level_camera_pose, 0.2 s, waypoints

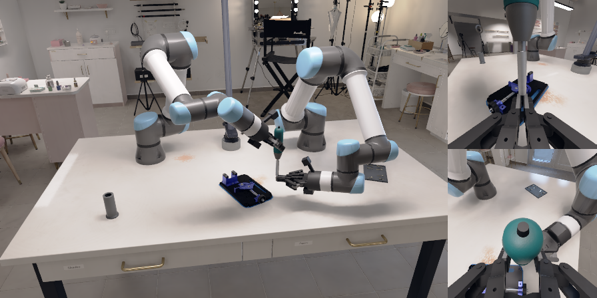R 183 548 1153, 63 66 40, 53 0 -85, 35. L 212 693 1150, -91 14 40, 40 0 92, 3. Camera 785, -1 44 90, 100 3 0
R546637538563566540553500415035 L553673538409514540540500592003

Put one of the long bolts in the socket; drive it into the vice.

R546637538563567539553500415025 L553673537409513540540500592000
